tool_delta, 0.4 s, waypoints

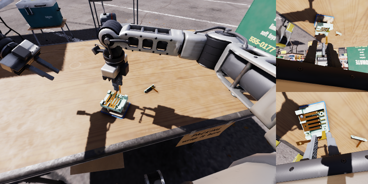R -83 354 345, -4 100 1, 33 0 94, 23. L -321 291 344, 73 68 -7, 26 -18 95, 23. Base. Head -15 49. Camera 495, 0 75 66, 100 0 0

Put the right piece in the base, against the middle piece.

R493503518500495501495 L500500500 B500500500
